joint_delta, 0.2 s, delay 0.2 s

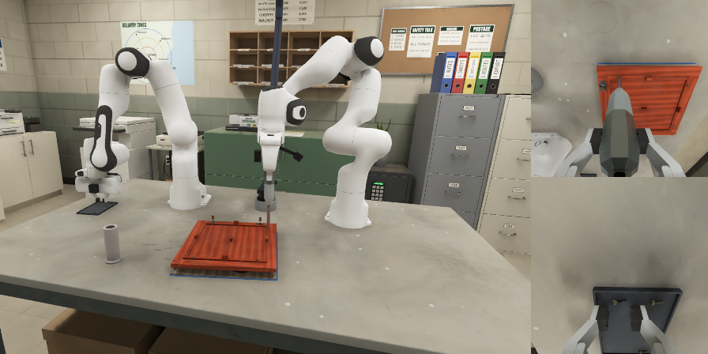R joints -69 19 -3 157 9 5 -89, 163 -725 24, 0 0 -100, -14 99 0, 23. L joints 16 -25 35 156 19 47 -45, 310 73 239, 0 0 -100, 98 18 0, 34. Camera 1290 263 494, -95 -20 -25, -21 98 3

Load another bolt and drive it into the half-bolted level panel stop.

R493518509496503486498500 L500501502502500496501466
